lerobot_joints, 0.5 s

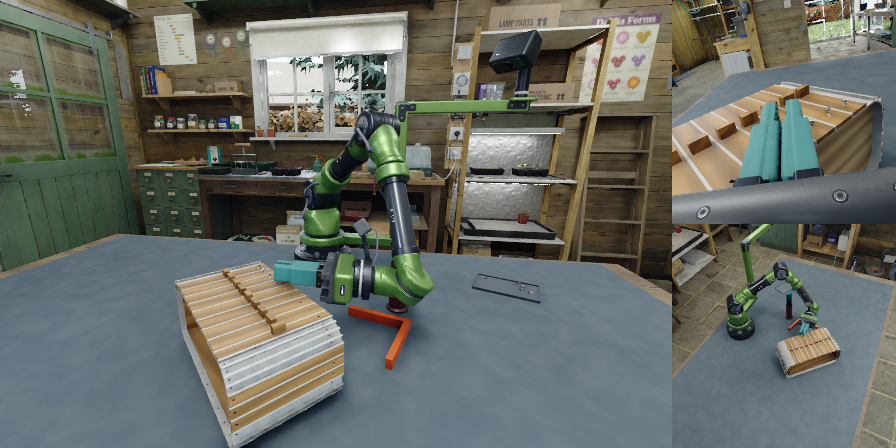R joints -40 52 -10 97 -108 127 -77, 394 20 149, 8 -100 6, -100 -8 1, 6. Camera 864 198 366, -95 -17 -26, -18 98 0
{"j1.pos": -39.5, "j2.pos": 52.2, "j3.pos": -9.8, "j4.pos": 96.9, "j5.pos": -108.0, "j6.pos": 126.9, "j7.pos": -77.0, "grip.pos": 7}

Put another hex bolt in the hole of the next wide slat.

{"j1.pos": -39.3, "j2.pos": 53.1, "j3.pos": -9.7, "j4.pos": 96.4, "j5.pos": -107.9, "j6.pos": 126.7, "j7.pos": -76.5, "grip.pos": 0}
